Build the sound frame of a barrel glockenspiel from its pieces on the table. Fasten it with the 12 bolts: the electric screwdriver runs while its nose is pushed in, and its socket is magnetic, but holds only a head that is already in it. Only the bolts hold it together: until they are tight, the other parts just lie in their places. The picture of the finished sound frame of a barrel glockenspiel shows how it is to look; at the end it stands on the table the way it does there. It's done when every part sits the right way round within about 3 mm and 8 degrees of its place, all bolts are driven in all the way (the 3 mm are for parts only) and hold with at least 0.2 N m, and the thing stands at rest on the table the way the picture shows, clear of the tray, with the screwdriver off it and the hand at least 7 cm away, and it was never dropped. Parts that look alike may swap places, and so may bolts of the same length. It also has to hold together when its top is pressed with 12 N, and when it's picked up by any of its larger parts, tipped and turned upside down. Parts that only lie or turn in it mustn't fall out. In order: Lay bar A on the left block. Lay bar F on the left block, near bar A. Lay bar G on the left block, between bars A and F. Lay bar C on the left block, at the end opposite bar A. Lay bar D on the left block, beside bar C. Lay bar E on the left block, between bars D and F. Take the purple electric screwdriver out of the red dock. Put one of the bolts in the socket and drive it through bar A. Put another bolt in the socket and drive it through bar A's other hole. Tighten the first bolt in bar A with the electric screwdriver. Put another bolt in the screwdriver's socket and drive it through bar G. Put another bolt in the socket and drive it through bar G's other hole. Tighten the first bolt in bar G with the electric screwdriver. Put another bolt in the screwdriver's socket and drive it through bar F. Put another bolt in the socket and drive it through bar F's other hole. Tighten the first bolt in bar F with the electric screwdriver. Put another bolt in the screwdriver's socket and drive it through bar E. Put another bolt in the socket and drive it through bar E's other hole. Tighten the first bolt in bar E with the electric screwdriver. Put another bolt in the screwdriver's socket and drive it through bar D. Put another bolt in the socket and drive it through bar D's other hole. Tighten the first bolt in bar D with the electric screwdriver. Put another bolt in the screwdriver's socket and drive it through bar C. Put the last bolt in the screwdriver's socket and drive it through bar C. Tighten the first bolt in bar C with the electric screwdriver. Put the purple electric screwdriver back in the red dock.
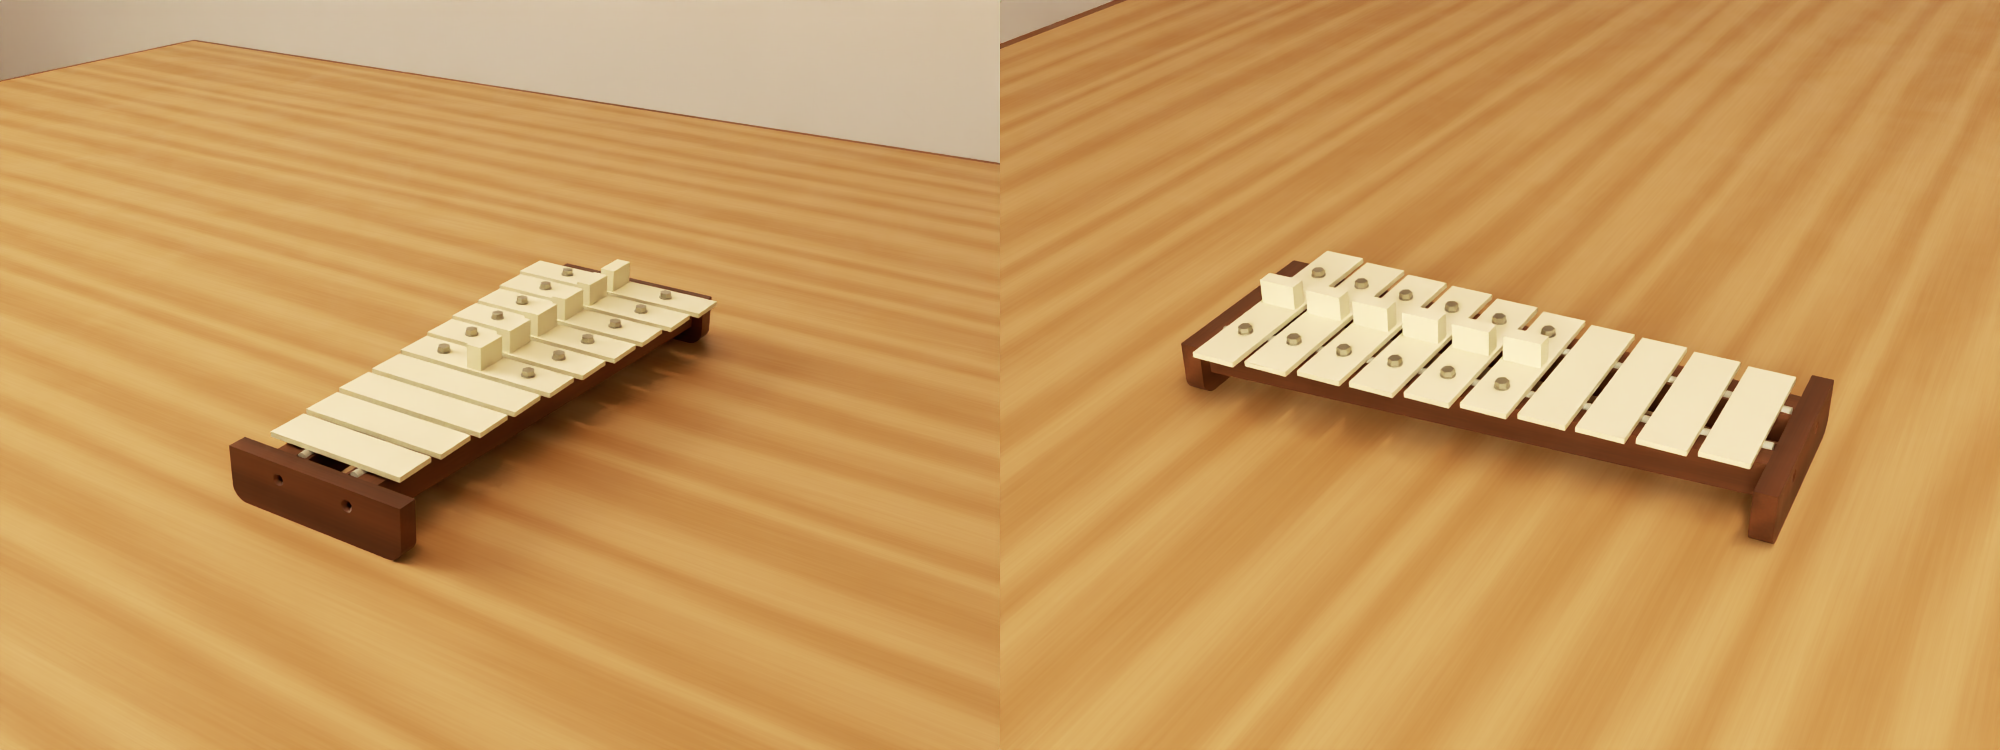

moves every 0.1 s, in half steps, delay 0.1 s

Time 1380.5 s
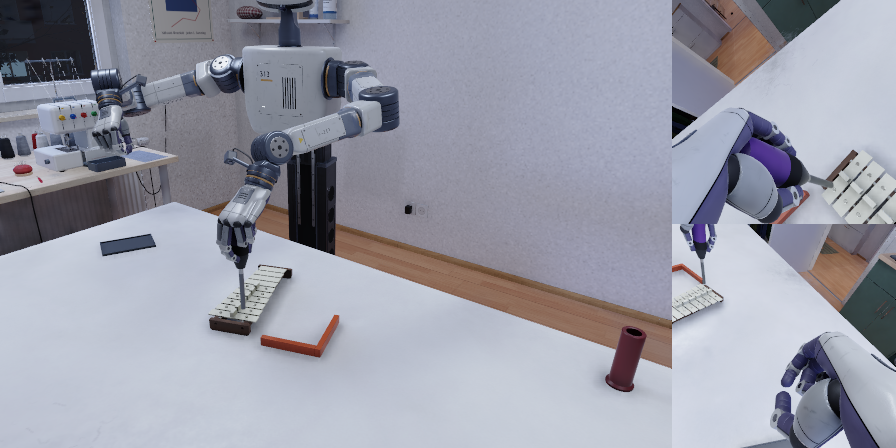C523 R362585575531595499496500400000t517537606i519558608m506544574r490540566l478539559e330564677 L451611478501600499550500587027t514477624i524435625m506435626r490456556l478458551e527549550

L503502499500482500500
L502500501500488500500t503465487
L501498503501492498500
L500498500
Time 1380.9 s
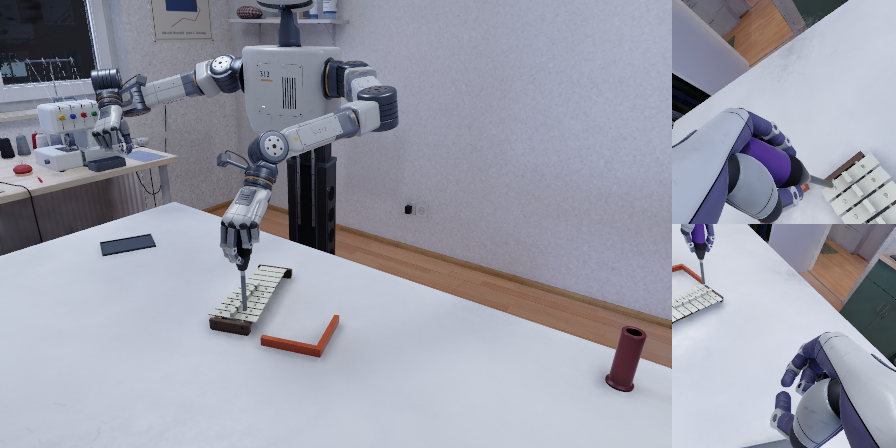C523 R362585575531595499496500400000t517537606i519558608m506544574r490540566l478539559e330564677 L452612478501600500539500592027t514477624i524435625m506435626r490456556l478458551e526549550

L500498500498498499500
hold
L500496500500500500500
L500496500
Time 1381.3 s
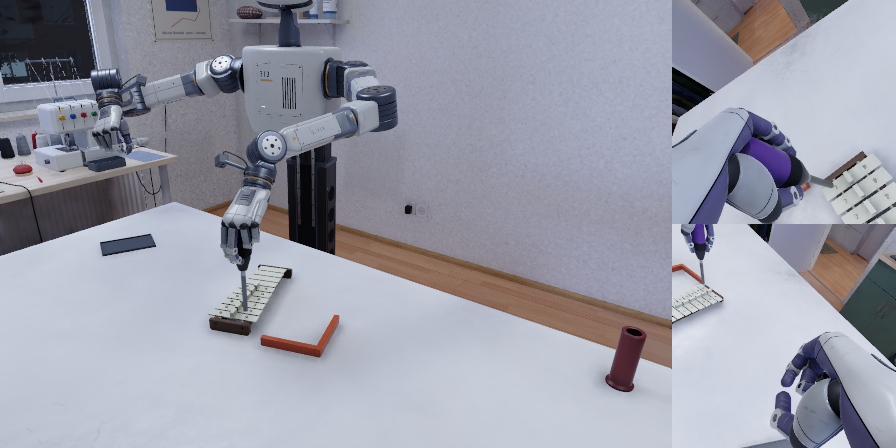C523 R362585575531595499496500400000t517537606i519558608m506544574r490540566l478539559e330564677 L452612478502600499537500593027t514477624i524435625m506435626r490456556l478458551e526549550

hold
Lt504465487
hold
hold
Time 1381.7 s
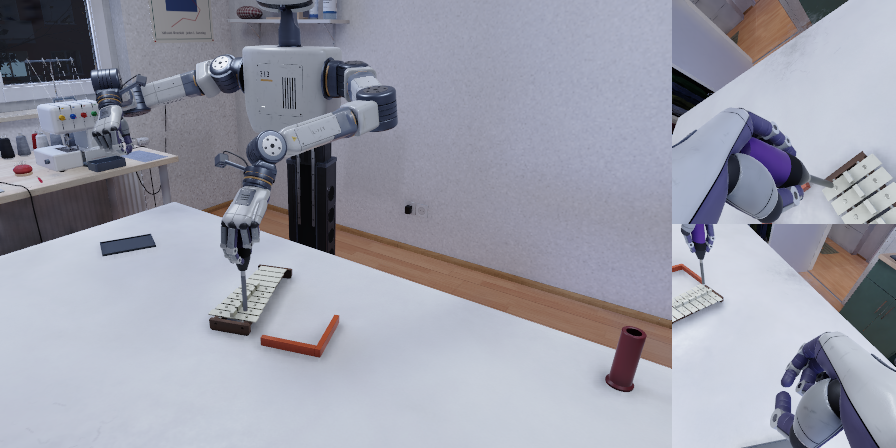C523 R362585575531595499496500400000t517537606i519558608m506544574r490540566l478539559e330564677 L452612478502600499538500593027t515478624i524435625m506435626r490456556l478458551e526549550

Lm500513494
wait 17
Li497516495
hold
hold
hold
L499502502
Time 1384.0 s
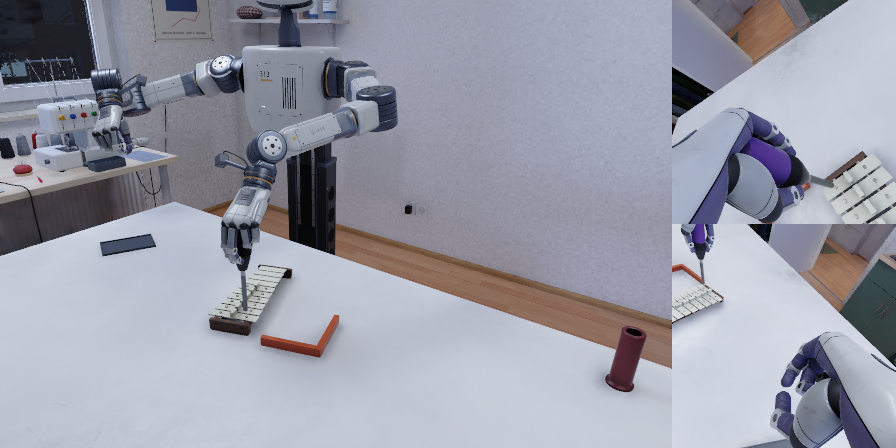C523 R362585575531595499496500400000t517537606i519558608m506544574r490540566l478539559e330564677 L452612478502600499538500593027t515478624i523435625m506435625r490456556l478458551e526549550

L500506504
L500508504
L503508503
L503508503
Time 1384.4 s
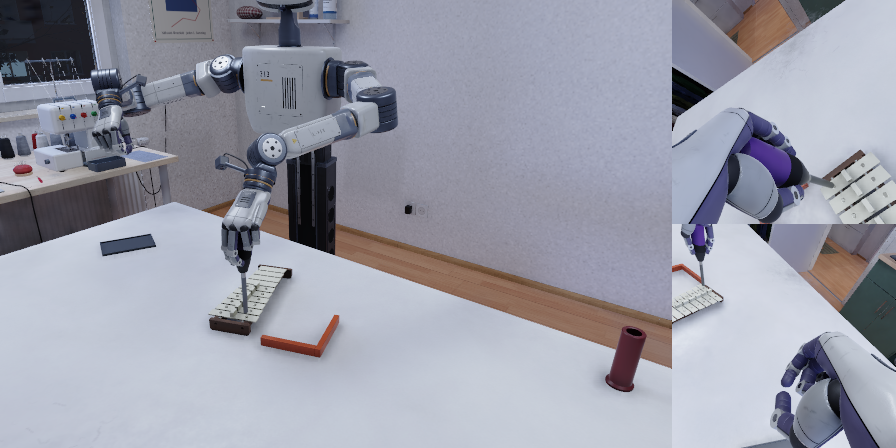C523 R362585575531595499496500400000t517537606i519558608m506544574r490540566l478539559e330564677 L452614478502600499538500593027t515478624i523435625m506435625r490456556l478458551e526550550

L501508503
L500506500
L498504499
L500502500
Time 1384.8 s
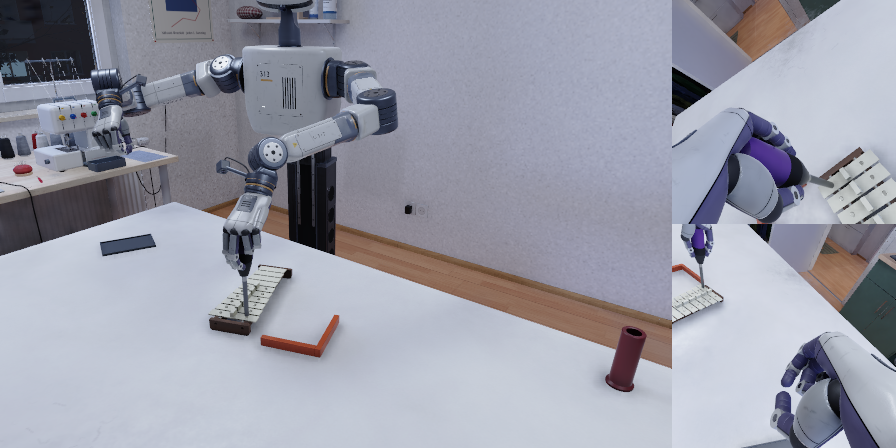C523 R362585575531595499496500400000t517537606i519558608m506544574r490540566l478539559e330564677 L452616478502600499538500593027t515478624i523435625m506435625r490456556l478458551e526551550

L499500502
hold
hold
hold
hold
Lt503465487
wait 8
L500500500502494501500
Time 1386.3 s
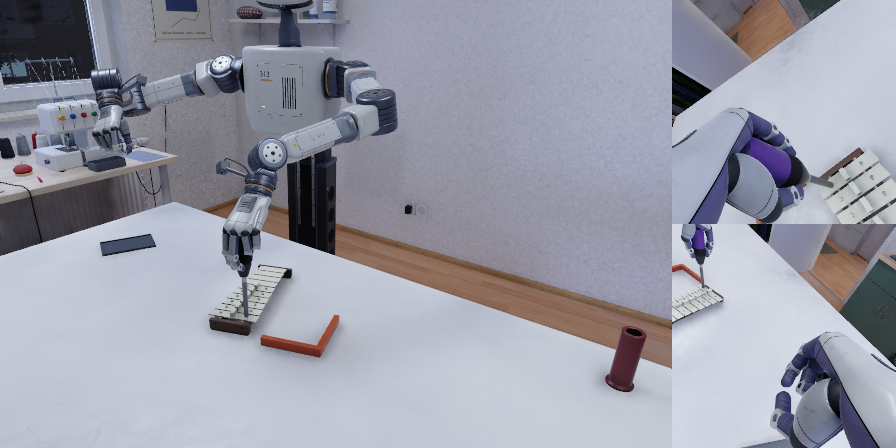C523 R362585575531595499496500400000t517537606i519558608m506544574r490540566l478539559e330564677 L452616479502600499538500593027t515478624i523435626m506435625r490456556l478458551e526551550

L500500500500486500500
L500500500500478500500
L500500500500472500500m499513495
L500500500500466500500e479494497
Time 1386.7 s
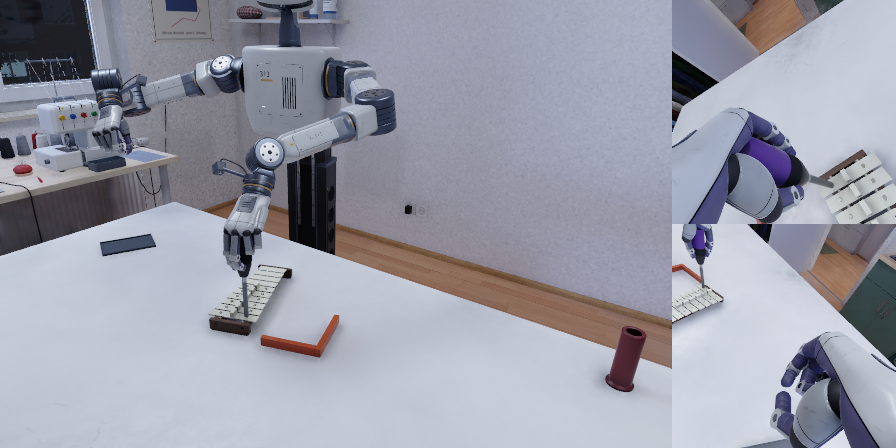C523 R362585575531595499496500400000t517537606i519558608m506544574r490540566l478539559e330564677 L452616478501600499526500597027t515478624i523435626m506435625r490456556l478458551e524551550

L502500501500464500500
L502500501500464500500t502465487m500513495
L500500500500462500500
L502500501500462500500
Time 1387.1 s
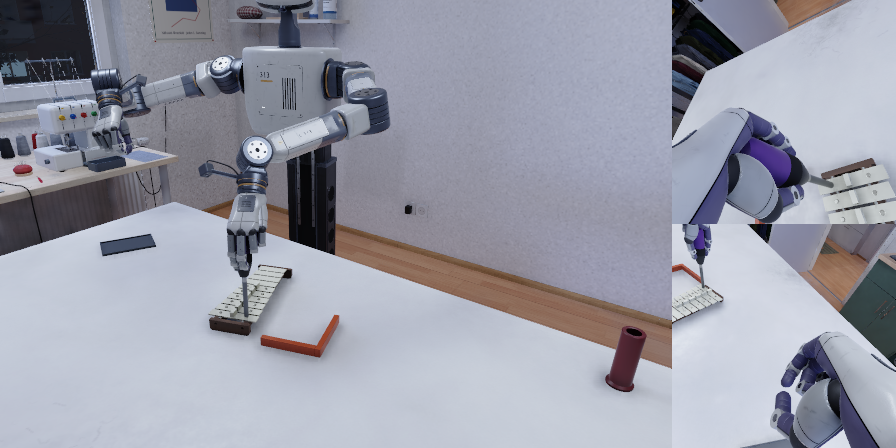C523 R362585575531595499496500400000t517537606i519558608m506544574r490540566l478539559e330564677 L452616479501600499500501600027t515477624i523435626m505435625r490456556l478458551e519551550

L502500501500464500500
L502500501501464498500e462498501
L500500500501464498500
L500496500500462500500i498516494
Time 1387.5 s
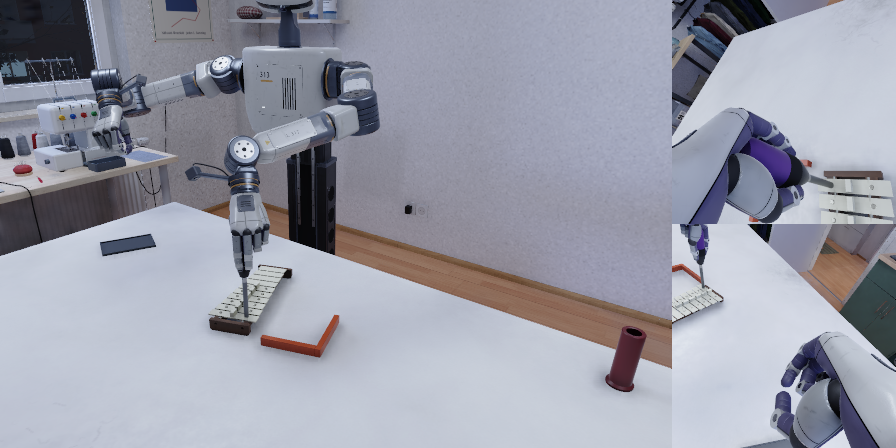C523 R362585575531595499496500400000t517537606i519558608m506544574r490540566l478539559e330564677 L452617479501600500472500596027t515477624i523435626m506435625r490456556l478458551e511551550

L501496503500462500500
L501496503501464498500
L502496501501466498500
L502496501500470500500
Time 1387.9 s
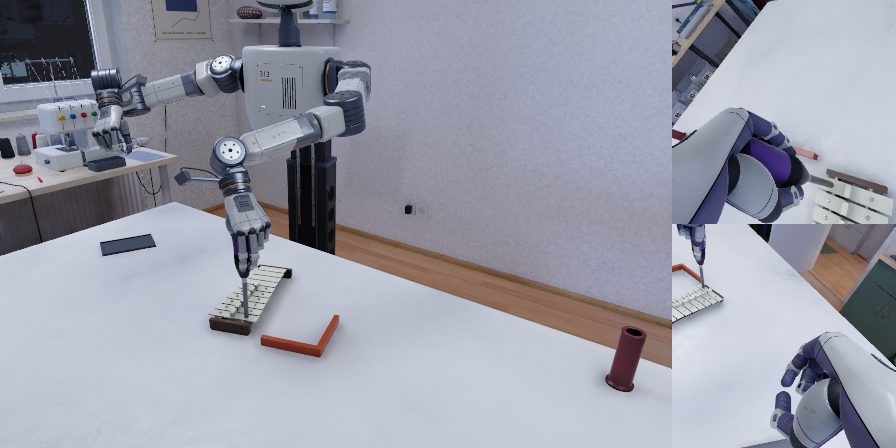C523 R362585575531595499496500400000t517537606i519558608m506544574r490540566l478539559e330564677 L452617479500600500447500585027t515477624i524435625m506435625r490456556l478458551e503553551

L501496503500474500500
L501496503501482498500
L500496500501488498500
L500496500501492498500
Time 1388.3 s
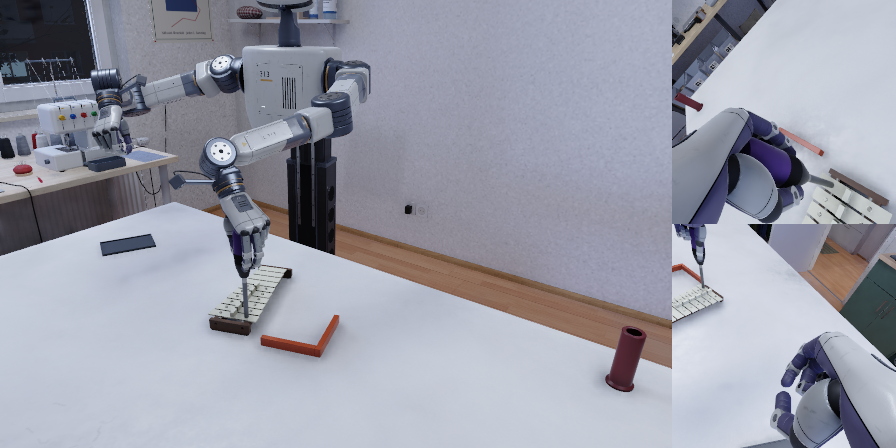C523 R362585575531595499496500400000t517537606i519558608m506544574r490540566l478539559e330564677 L453617479500600500434500575027t515478624i524435625m506435625r490456556l478458551e497553552

hold
hold
hold
hold
hold
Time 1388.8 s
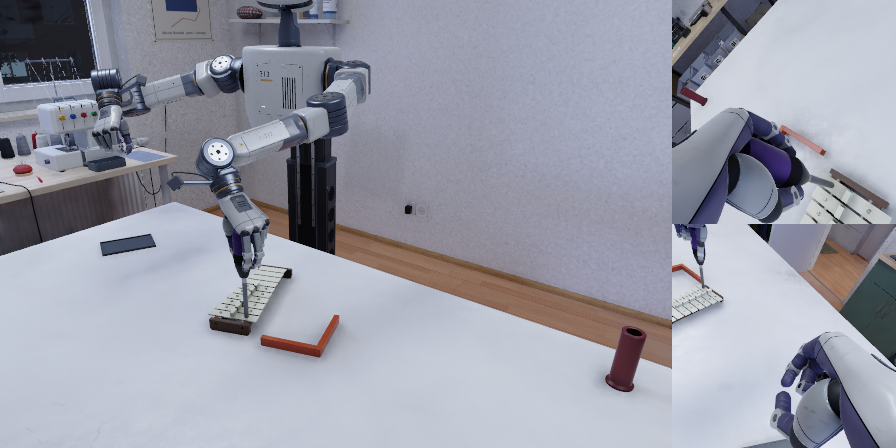C523 R362585575531595499496500400000t517537606i519558608m506544574r490540566l478539559e330564677 L452617479501600501432500573027t515478624i524435625m506435625r490456556l478458551e496554552

hold
hold
hold
hold
hold
hold
L501498503
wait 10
L500500500
L498502499
L496506498
L496508498
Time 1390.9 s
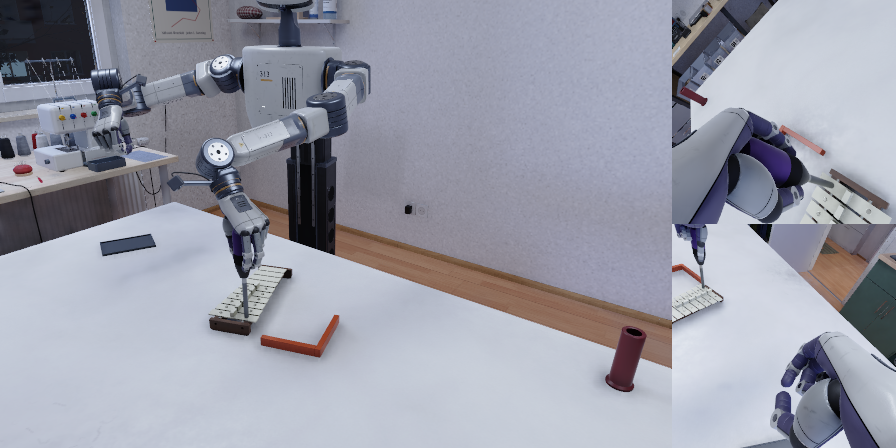C523 R362585575531595499496500400000t517537606i519558608m506544574r490540566l478539559e330564677 L452617479501600501432500573027t514478624i524435625m506435625r490456556l478458551e495554553

L498510499
hold
L500510500
hold
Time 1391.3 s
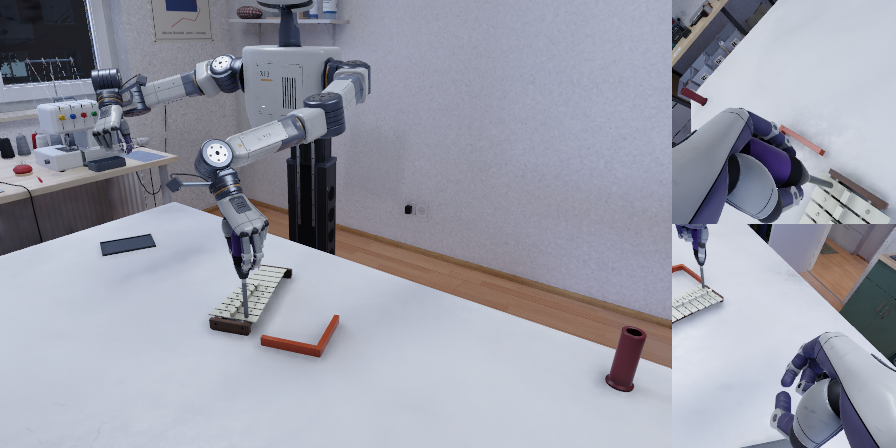C523 R362585575531595499496500400000t517537606i519558608m506544574r490540566l478539559e330564677 L452617478501600501431500573027t517478624i523435625m505436625r490457556l478458551e494554553

Lt497464486m501511495
hold
hold
hold
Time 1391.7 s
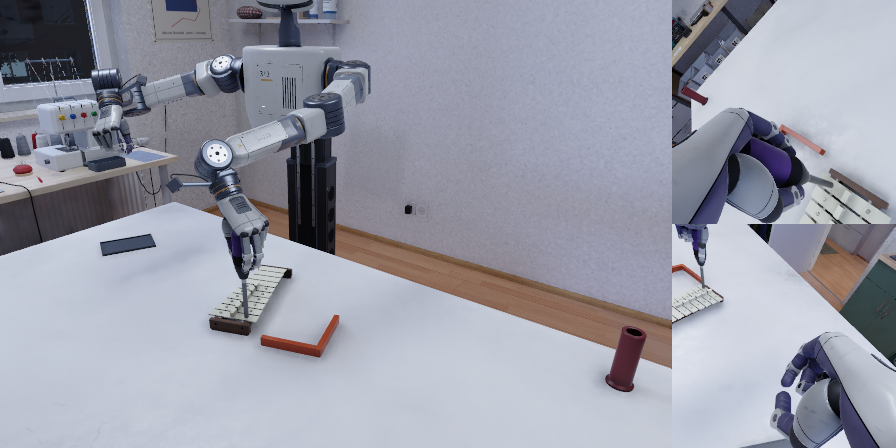C523 R362585575531595499496500400000t517537606i519558608m506544574r490540566l478539559e330564677 L452617479501600501431500573027t515478624i524435625m507435625r490456556l478458551e494554553

hold
hold
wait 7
L498504499499496502500
L498500499499494502500
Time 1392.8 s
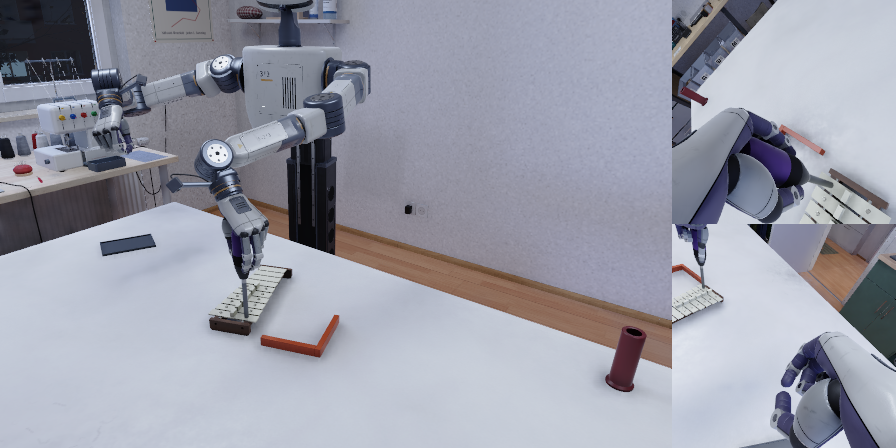C523 R362585575531595499496500400000t517537606i519558608m506544574r490540566l478539559e330564677 L452617479501600501431500572027t515477624i524435625m507435625r490456556l478458551e494554553

L498498499500492500500
L497498501498492499500i498515495
L497498501498504499500
L500498500500514500500e526490492
